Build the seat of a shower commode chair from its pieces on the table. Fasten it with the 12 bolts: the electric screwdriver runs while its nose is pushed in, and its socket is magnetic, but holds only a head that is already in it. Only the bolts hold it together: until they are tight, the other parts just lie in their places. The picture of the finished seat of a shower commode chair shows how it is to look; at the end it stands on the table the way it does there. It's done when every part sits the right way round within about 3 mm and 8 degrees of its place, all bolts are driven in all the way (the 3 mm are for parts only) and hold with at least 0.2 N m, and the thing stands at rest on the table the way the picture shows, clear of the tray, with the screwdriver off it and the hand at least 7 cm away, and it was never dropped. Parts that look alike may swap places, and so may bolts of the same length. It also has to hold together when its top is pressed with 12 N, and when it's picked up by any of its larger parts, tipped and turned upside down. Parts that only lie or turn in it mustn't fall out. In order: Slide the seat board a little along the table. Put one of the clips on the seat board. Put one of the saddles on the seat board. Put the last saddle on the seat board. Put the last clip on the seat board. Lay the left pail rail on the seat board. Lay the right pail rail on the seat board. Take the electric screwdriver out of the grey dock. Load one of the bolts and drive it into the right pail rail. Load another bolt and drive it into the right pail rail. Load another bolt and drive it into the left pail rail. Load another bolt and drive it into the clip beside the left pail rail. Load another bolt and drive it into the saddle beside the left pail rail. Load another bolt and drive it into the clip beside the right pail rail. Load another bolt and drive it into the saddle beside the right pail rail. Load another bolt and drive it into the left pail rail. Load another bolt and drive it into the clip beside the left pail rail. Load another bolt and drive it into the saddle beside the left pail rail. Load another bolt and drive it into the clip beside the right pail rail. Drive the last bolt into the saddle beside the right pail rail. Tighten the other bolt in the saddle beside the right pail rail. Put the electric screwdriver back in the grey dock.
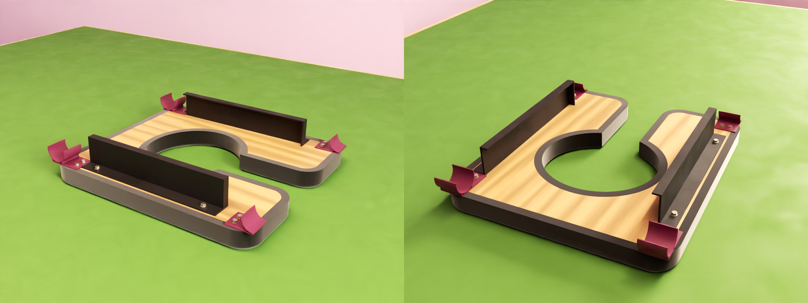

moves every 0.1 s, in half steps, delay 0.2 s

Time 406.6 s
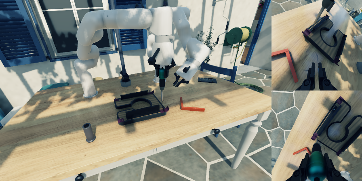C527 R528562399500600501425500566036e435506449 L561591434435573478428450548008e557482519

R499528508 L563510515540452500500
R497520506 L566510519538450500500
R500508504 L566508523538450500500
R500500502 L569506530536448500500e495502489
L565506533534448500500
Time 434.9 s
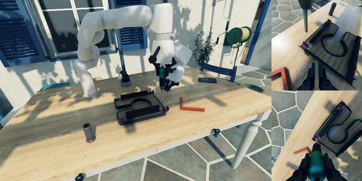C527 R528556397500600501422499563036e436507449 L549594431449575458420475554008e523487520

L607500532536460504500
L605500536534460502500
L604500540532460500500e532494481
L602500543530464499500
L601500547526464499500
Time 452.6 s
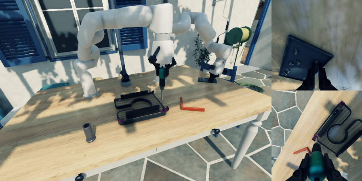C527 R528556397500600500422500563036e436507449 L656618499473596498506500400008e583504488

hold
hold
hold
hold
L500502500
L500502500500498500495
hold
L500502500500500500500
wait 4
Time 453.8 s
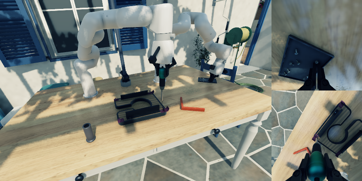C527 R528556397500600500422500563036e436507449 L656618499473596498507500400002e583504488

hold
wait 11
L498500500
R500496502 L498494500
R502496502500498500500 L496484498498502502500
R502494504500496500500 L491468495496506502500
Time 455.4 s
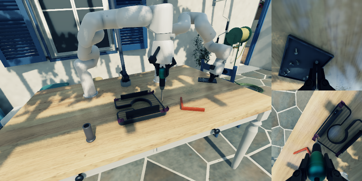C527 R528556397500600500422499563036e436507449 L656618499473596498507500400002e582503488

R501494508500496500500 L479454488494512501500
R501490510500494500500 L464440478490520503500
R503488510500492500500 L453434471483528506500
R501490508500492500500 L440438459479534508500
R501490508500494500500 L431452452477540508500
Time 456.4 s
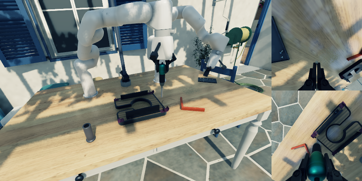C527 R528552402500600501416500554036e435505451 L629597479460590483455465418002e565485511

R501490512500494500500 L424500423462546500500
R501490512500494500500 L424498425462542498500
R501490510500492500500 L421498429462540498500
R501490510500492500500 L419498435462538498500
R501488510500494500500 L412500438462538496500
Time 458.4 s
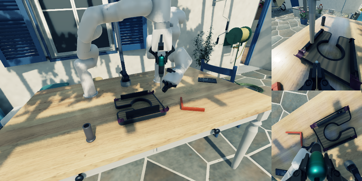C527 R530546418500600500402500518036e433500456 L535596427432551447437496577002e552482519

R502502520500486500500 L494500495498502500500
hold
R500498502500498500500
R500496500
hold
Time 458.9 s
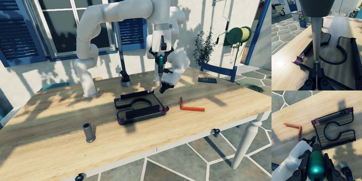C527 R530547423499600500400499506036e432499458 L533596425432549446438500578002e552482517

hold
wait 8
L500498500
L502492500
L502482500
L502480500
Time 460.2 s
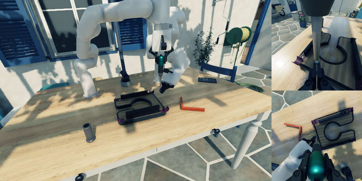C527 R530547423499600500400499506036e432499458 L533595425432549446438500578002e552482518

L500484502
L500488502
L502490500
L502494500
L500494500
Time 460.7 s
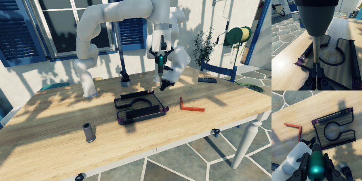C527 R530547423499600500400499506036e432499458 L534591426432549446438500578002e553482523

L500494500
hold
hold
hold
hold
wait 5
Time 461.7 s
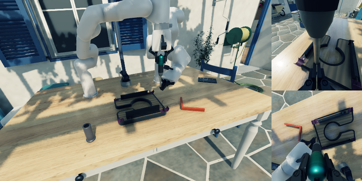C527 R530546423499600500400499506036e432499458 L534590426432550446438500578002e553482524

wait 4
R500502500500490500500
R500502500500468500500
R502500500500450500500
R500500500500446500500
R500500500500444500500
R500500500500444500500
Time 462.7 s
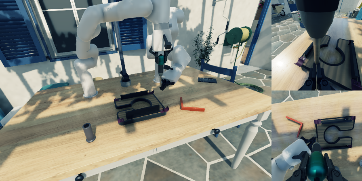C527 R530546423499600500405499470036e432499457 L534590426432550446438500578002e553482524

R500502500500456500500
R500500498500476500500
hold
hold
hold
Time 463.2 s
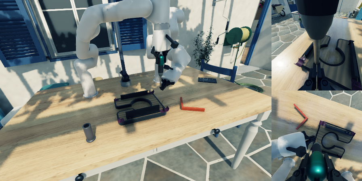C527 R531547423499600500416499446036e431499456 L534590425432549446438500578002e553482524

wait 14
L500500500500500500514
hold
hold
R500498502 L502498502500500500497
L509496507e511500511
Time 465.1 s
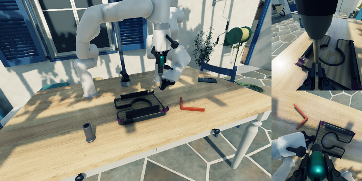C527 R531547423499600499416499446036e431499456 L534590426432549446438500578021e553482524

R498498500 L521494510500500498500
R491496495 L535492514503502494500
R477496485 L556494518504502486500
R460496475 L576500519506502479500
R442498461 L588512520509504475500
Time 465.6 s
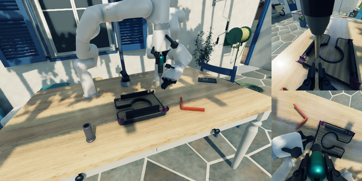C527 R528546422499600499416499446036e429498457 L542589429434553447438502579007e555482530

R429502452 L599516517509506471500
R418506445 L602518519511506469500
R416510444 L604516520511506471500
R412510442 L606516526511506471500
R412510442 L601514533511506473500
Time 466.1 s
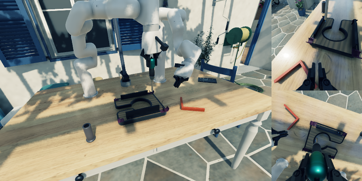C527 R512548410499600499416499446036e416490459 L564592434447571454443510582007e556482530

R414512442 L598512539511506473500
R418512443502500500500 L594510543509506475500
R416516442 L593506547509504477500
R416518442 L593508555511504477500
R427524450 L588506556511506477500
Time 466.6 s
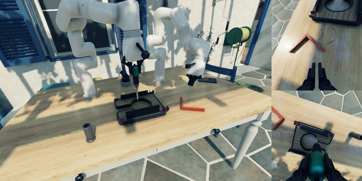C527 R489552395500600500416500446036e406485463 L591595444463586464450515586007e556482530

R436532457 L586506560511506477500
R449544470 L581504567513506477500
R467548486 L574502573512506479500
R484548498 L572500578511506477500
R490544503 L568502580511506477500
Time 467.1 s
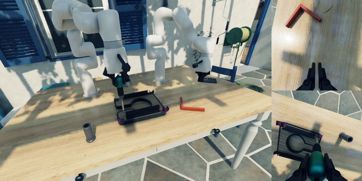C527 R471562384500600500416500446036e402485464 L617597463482595475459516590007e556482531

R495536508 L563502585513506477500
R499522508 L557500585515508477500
R501512506 L554500593515508475500
R502506504 L548500590515508475500
L544504595517508474500
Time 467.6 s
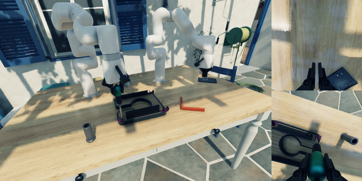C527 R469571385500600500416500446036e402485464 L632597483500599485467514593007e554482538

L544510595519508474500
L540524589517508476500
R500498500 L540536579517508476500
L535552562514506479500
L533558548512504483500
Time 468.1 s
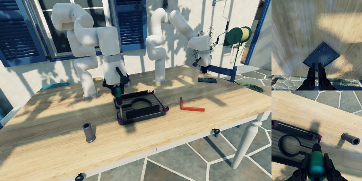C527 R470572385500600500416500446036e402485464 L644600509522598499477506597007e553482537

L524554535509502489500
L518546520505502492500
L513530508
L508518503
L504508500500500498500
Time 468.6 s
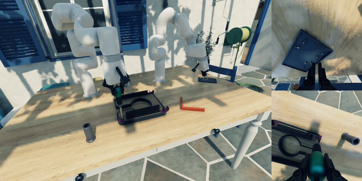C527 R470572385500600500416500446036e402485464 L651614519533594506481500598007e567484523

hold
hold
hold
hold
hold
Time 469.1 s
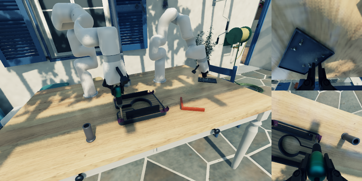C527 R470572385500600500416500446036e402485464 L652615519534594506481500598007e568484521

hold
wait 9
R500500500 L502502498500502500500
R498504502 L504508498
R498506502 L504510500500502500500
R500504500 L504510500
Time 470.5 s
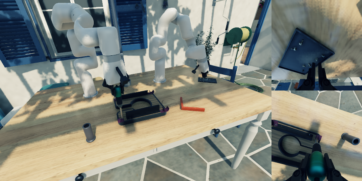C527 R470572385500600500416500446036e402485464 L652615518534594506481500598007e569485521

R500502500 L504506500
R500502500 L502506500
R500502500
R500502500 L500504498
hold
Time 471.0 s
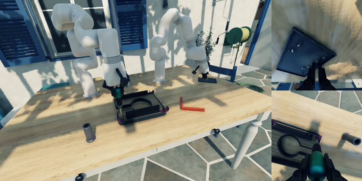C527 R469573385500600500416500446036e402485464 L653617518534594506482500598007e572486519

R500502500 L500502500
hold
R500500498 L500502500
hold
R500502500
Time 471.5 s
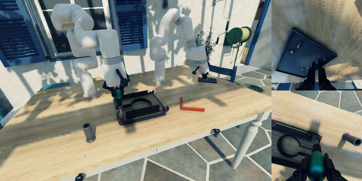C527 R469574385500600500416500446036e402485463 L653618518534594506482500598007e572486519

hold
hold
hold
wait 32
L500502500500500500493
hold
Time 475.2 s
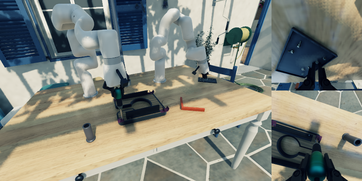C527 R469574385500600500416500446036e402485463 L653618518534594506482500598007e572486519

R500502500
R498504500
R498506502
R498508502
R498510502
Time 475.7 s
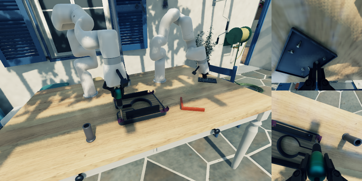C527 R469575385500600500416500446036e402485464 L653618518534594506482500598002e572486519

L500500500
R498510502
hold
hold
hold
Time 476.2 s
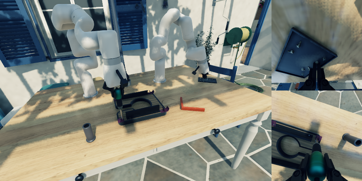C527 R469575385500600500416500446036e402485464 L653618518534594506482500598002e572486519

L500496500
L498486498
L496474496
L489458489500500502500
L480440482500500504500
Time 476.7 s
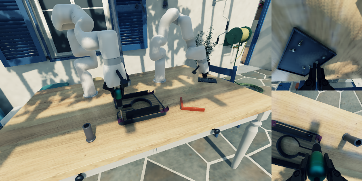C527 R469575385500600500416500446036e402485464 L652614518534594506482500598002e569485521

R498508502 L471430471499500506500
L462428460499498508500
L458440447499498508500
L455452431499498508500
L455472417499498510500
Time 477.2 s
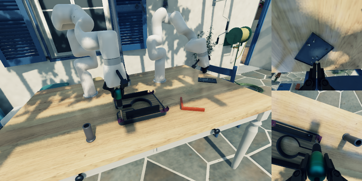C527 R469575385500600500416500446036e402485464 L645598509530595505481501598002e549482541

L456486407499498510500
L454498402497500512500
L456500403497500510500
L454498408497498508500
L442500409497500508500
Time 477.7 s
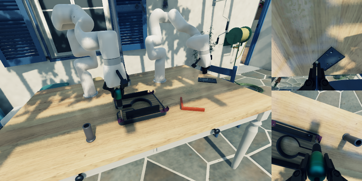C527 R469575385500600500416500446036e402485464 L633594485522598503480501598002e550482540

L432500420497500508500
L422502427499500508500
L419500433499498508500
L416500436497498506500
L414500438497500506500
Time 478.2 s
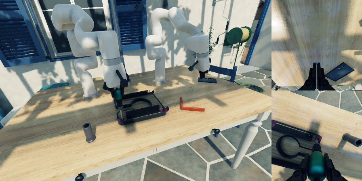C527 R469575385500600500416500446036e402485464 L612594462515599502478501598002e551482536

L416500442499500506500
L414500438499498508500
L412500438497498506500
L410502440497500506500
L412498442497500506500
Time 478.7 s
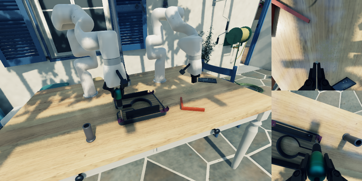C527 R469575385500600500416500446036e402485464 L588595446510600501477502597002e551482532

L410500456499498508500
L403500465499500508500
L401500481497500506500
L396500491497498508500
L396500496497498508500
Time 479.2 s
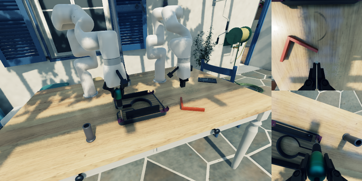C527 R469575385500600500416500446036e402485464 L562594436504600499476502597002e550481528

L396502498499500508500
L394500498499500508500
L391500500499498508500
L395500500497498508500
L393500500497500510500
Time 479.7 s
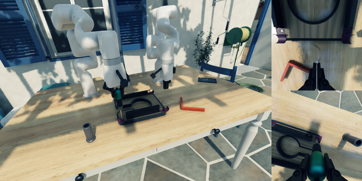C527 R469575385500600500416500446036e402485464 L533594436498600498475501597002e548481528

L394498496499500510500
L396500493499498510500
L394500490497498512500
L392500490497498512500
L395502486497498512500
